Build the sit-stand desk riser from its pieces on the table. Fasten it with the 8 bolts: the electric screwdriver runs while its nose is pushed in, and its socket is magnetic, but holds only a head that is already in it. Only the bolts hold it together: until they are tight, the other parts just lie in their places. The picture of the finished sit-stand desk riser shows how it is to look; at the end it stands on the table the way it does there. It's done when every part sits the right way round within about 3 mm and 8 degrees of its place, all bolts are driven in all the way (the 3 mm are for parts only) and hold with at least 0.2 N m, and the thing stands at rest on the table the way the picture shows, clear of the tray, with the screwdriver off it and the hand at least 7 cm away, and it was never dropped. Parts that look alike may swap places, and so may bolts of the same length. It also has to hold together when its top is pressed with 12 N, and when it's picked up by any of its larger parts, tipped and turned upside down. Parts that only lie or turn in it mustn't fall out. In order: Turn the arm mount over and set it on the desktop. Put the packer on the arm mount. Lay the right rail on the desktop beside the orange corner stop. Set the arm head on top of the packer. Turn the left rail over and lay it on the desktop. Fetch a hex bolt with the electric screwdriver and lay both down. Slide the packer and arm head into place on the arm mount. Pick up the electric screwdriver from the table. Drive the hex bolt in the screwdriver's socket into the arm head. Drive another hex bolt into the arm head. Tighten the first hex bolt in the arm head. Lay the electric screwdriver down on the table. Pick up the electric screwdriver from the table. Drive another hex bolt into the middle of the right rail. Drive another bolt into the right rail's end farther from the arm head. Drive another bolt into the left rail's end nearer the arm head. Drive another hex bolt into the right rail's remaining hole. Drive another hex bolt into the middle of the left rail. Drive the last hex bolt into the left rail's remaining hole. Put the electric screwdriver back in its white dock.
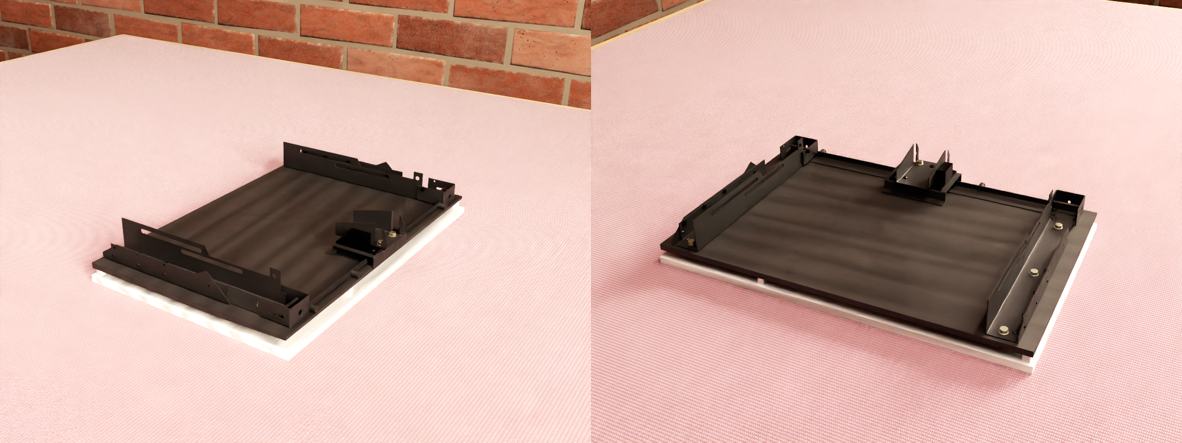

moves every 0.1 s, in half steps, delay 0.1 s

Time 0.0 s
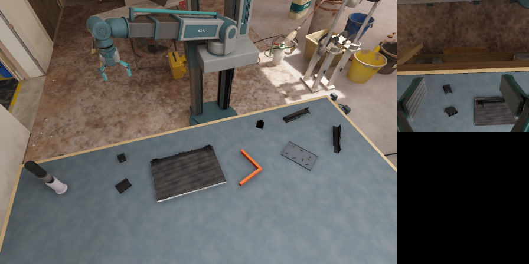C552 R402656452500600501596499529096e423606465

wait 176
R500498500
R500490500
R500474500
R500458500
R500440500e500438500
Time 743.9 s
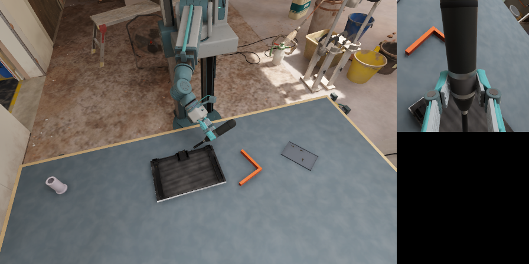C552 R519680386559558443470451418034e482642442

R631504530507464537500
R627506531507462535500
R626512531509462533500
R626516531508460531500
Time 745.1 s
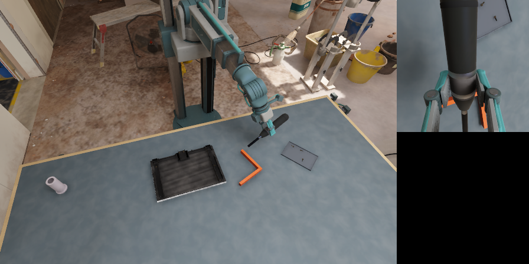C552 R578692402541591488550467420034e542636429

R628538533515456518500
R629538530517454518500
R629540526516454516500
R629542526518454516500
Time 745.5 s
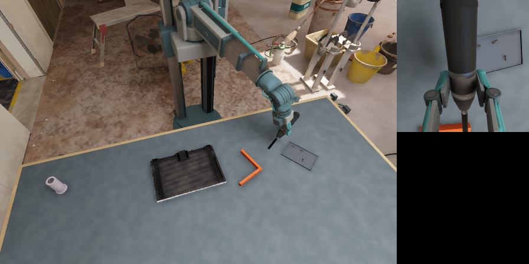C552 R598698407531595505571480432034e564640423

R629544524520454513500
R629546524522456511500
R624544523521456509500
R616544522519460507500
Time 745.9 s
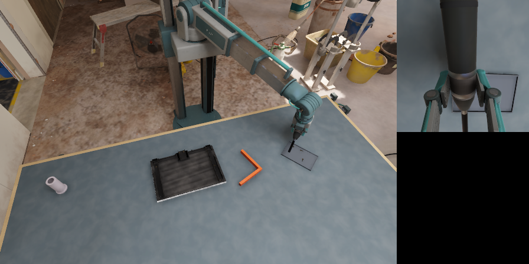C552 R617705411521595521587492451034e588646416

R585540516515470506500
R550538511
R521526505
hold
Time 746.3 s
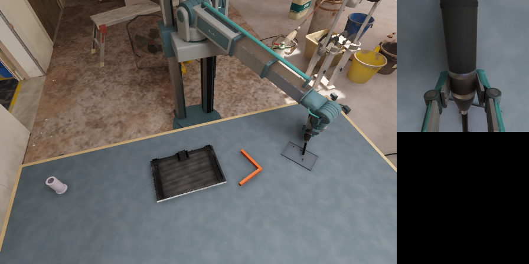C552 R629712414513594531594498465034e607653412

hold
hold
R500498500502498500500
hold
hold
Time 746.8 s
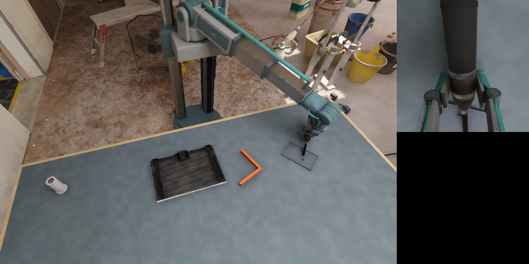C552 R630713414513594531594498465034e608655411

hold
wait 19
R499498496502502500500
R498500488502504500500
R497502482
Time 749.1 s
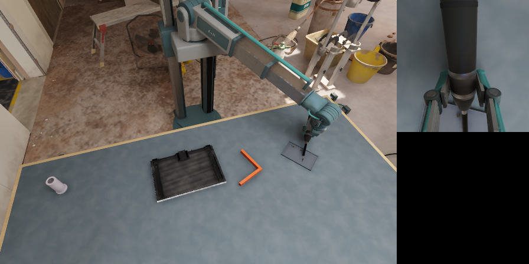C552 R630713414513594532594499466034e608655411

R495506478500504500500
R495506477
R490504473
R490500471
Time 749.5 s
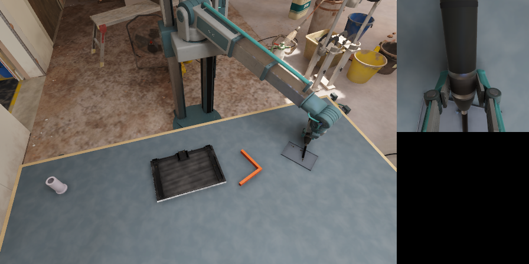C552 R629714411514594532593499464034e607656408

R488496469
R483494476502494498500
R472494488502482500500
R458494500500466500500
